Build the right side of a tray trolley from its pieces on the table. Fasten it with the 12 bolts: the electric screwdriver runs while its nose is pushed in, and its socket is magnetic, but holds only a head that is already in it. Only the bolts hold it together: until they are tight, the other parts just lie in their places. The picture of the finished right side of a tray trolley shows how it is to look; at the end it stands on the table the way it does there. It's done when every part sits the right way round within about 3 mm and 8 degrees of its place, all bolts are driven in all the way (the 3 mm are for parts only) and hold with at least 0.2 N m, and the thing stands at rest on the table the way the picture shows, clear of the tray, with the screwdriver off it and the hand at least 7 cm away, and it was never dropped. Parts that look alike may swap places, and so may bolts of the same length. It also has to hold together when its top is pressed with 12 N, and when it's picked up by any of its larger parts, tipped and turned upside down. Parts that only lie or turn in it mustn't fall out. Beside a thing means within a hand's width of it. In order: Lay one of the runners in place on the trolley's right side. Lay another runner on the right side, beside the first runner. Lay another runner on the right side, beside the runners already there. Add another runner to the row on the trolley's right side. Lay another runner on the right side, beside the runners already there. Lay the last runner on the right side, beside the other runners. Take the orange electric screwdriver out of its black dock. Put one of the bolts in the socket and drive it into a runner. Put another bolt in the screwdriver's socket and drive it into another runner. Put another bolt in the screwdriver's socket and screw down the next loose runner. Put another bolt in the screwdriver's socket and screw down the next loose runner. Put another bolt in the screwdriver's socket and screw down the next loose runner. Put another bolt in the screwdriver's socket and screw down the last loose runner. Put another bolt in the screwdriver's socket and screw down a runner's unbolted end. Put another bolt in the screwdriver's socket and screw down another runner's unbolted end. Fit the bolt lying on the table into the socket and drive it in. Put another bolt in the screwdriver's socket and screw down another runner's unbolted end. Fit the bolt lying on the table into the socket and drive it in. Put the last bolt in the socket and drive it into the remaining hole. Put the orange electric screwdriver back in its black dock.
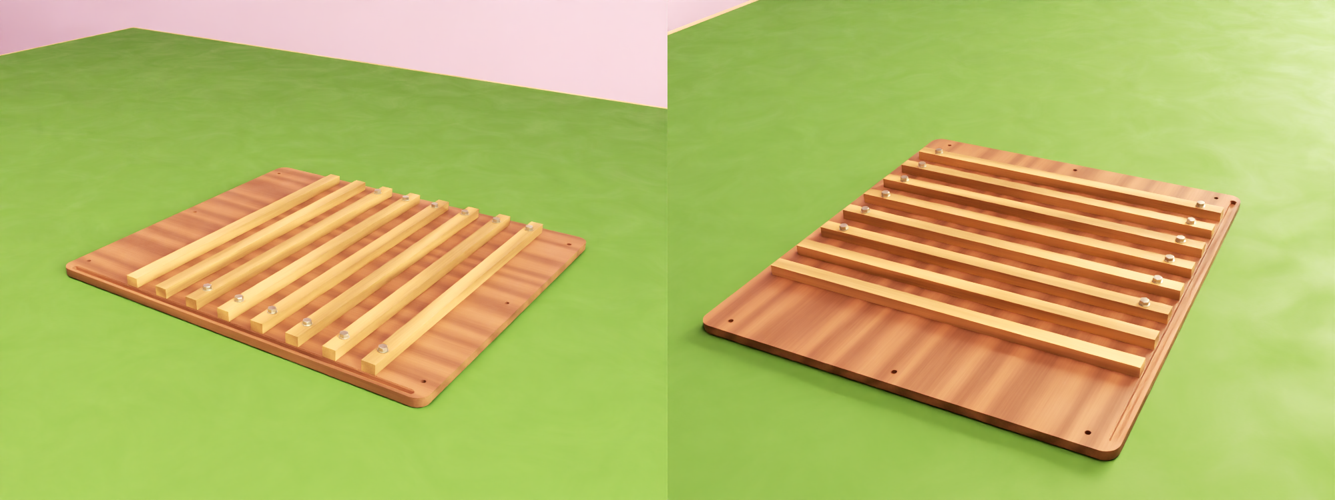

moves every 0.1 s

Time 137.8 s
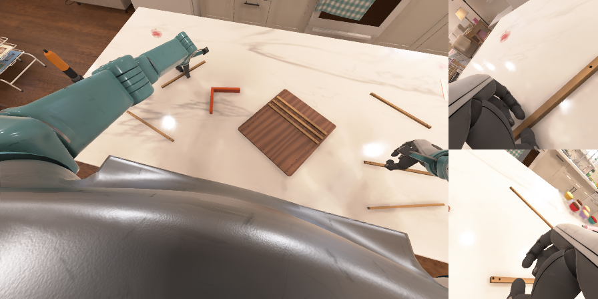C568 R629615288500600500572500570010t518530607i518565608m506543574e609583199 L449639404500600500566500425007t518469607i518437608m506456574e441568320 E515569

L501503500
hold
Li499499500
hold
Li499499501
Lt500501500
L499501500
L499500501
L498497501500500501500
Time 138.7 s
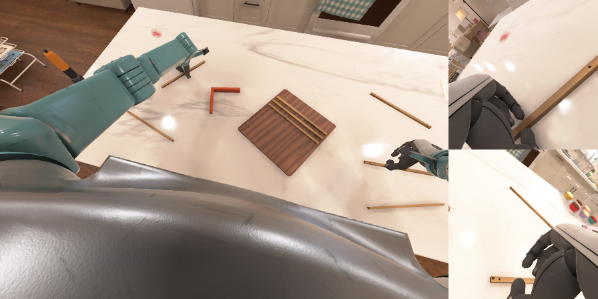C568 R629615288500600500572500570010t518530607i518565608m506543574e609583199 L450639405500600501566501424008t517470606i518437607m506456574e443567320 E515569

L497493502501500501500t500498499i500502499m500500498
L496492502502500502500t500497499m500500497
L498496502m500500497
L499502501i500501500m500500497
L500504500t500501501i500499501m500500502
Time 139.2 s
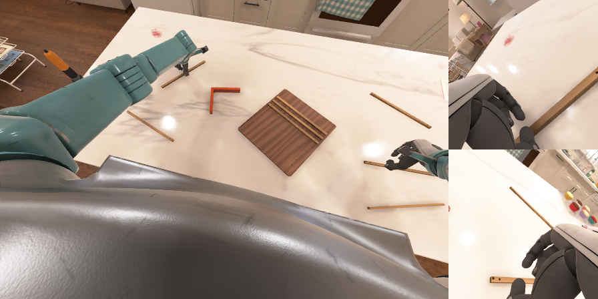C568 R629615288500600500572500570010t518530607i518565608m506543574e609583199 L448637406498600502566503425005t517467605i518439607m506456571e441567320 E515569

L501504499t500501501
L502504498m500500502
L503505496m500500502
L504505495m500500501
L504505495499500499500t501504503
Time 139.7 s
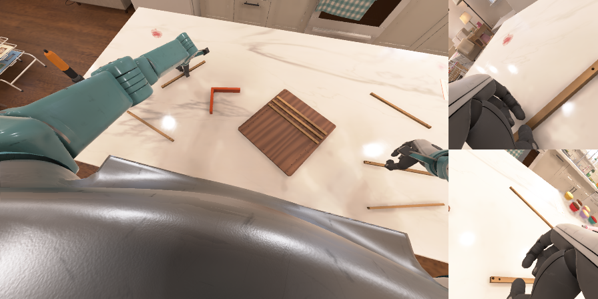C568 R629615288500600500572500570010t518530607i518565608m506543574e609583199 L449638405498600503565504424003t517465604i518438608m506457574e440568320 E515569

L504504495498500498500
L503504495498500498500t501505504
Lt500502501
L500500499499500500500t499500500
hold
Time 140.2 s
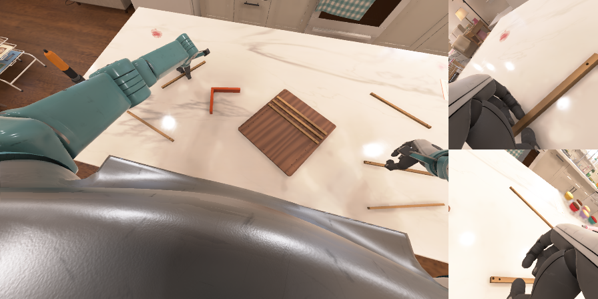C568 R629615288500600500572500570010t518530607i518565608m506543574e609583199 L451639403500600500565500424007t518469607i518438608m506457574e439569319 E515569

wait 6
Li499500500
hold
hold
hold
hold
L500499500
L500497500
L500496501i500499500
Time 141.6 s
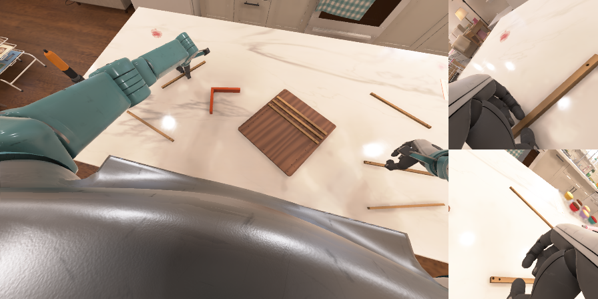C568 R629615288500600500572500570010t518530607i518565608m506543574e609583199 L450638403500600500565500424007t517469607i518438608m506457574e439569319 E515569

L498497502
L497500502t500501500
L497503502
L499505501
L500504501
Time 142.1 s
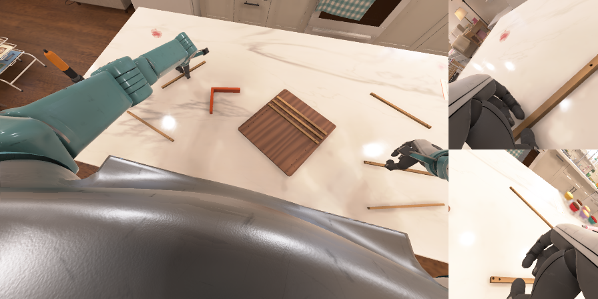C568 R629615288500600500572500570010t518530607i518565608m506543574e609583199 L450639404500600500565500424008t517469607i518437608m506457574e440568320 E515569

L499503500
hold
hold
L500502500500499500500i500499501
Lt501500500
hold
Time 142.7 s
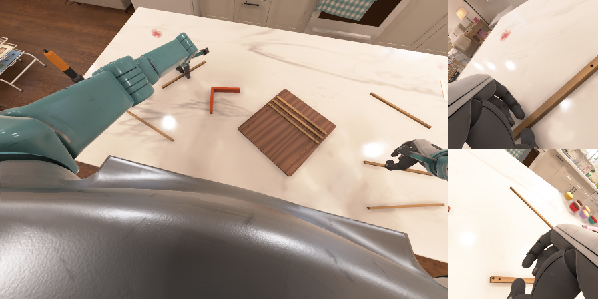C568 R629615288500600500572500570010t518530607i518565608m506543574e609583199 L449639404500600500566500425007t518469606i518437607m506457574e441568320 E515569

Li499499501
hold
L499500500
L499498501500500501500
L498495502501500501500t500499500i500500501
L498491502502500501500
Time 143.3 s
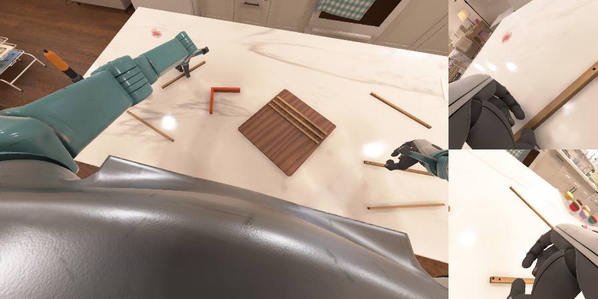C568 R629615288500600500572500570010t518530607i518565608m506543574e609583199 L449638405499600501566501425008t518469606i518436608m506457574e441568320 E515569

L497495502502500501500i500501499
L498501501501500501500i500501499
L500504500
L501504500
L502504499
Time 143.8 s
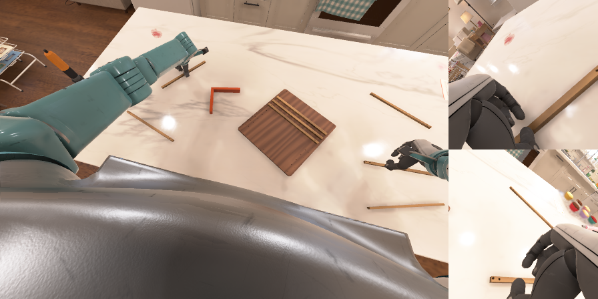C568 R629615288500600500572500570010t518530607i518565608m506543574e609583199 L448638405498600503566504425006t517468605i518437608m506457574e440568320 E515569

L503505497
L503505496
L503505495499500499500
L504505495498500499500t500503503
L504504495497500498500t500504503
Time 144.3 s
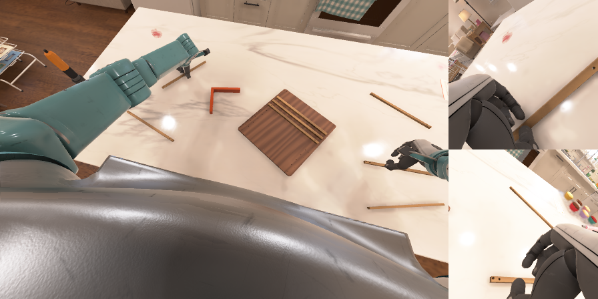C568 R629615288500600500572500570010t518530607i518565608m506543574e609583199 L450639403499600501566502425005t517467606i518437608m506457574e439569319 E515569

L502504497t500503503
Lt500501500
hold
hold
Lt500499500
hold
hold
Li500501501
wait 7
L500500500i500501500
Lt500496500i501505500
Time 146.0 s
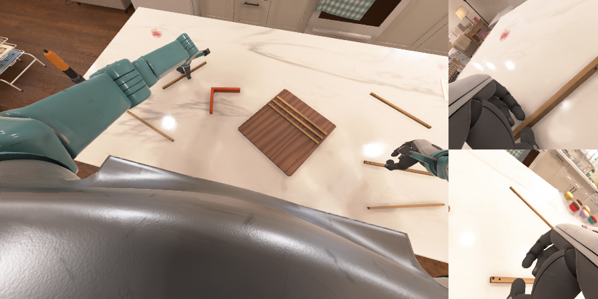C568 R629615288500600500572500570010t518530607i518565608m506543574e609583199 L451639403500600500566500425005t517468607i518438608m506457574e439569319 E515569

hold
Lt500496500i500505500
Li500505500
L500499500t500498500i500505500
Lt500503499i500501499
